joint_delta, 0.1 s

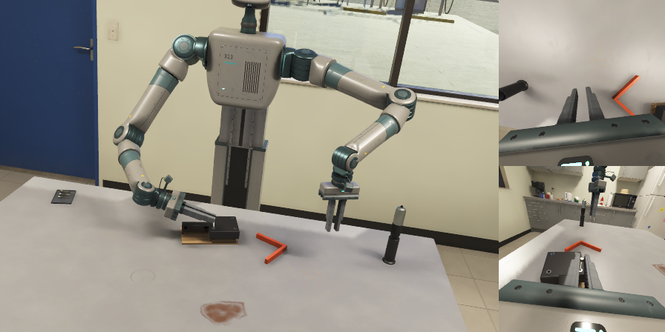R joints 25 27 -47 77 -64 60 -92, 524 -4 101, -8 96 -26, 100 8 -3, 11. L joints 78 63 -105 102 79 -66 65, 538 425 149, 0 0 -100, 38 -92 0, 21. Torso joints 849. Camera 2166 275 1020, -92 -9 -39, -14 99 10

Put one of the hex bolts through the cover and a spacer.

R500500500496501502497490
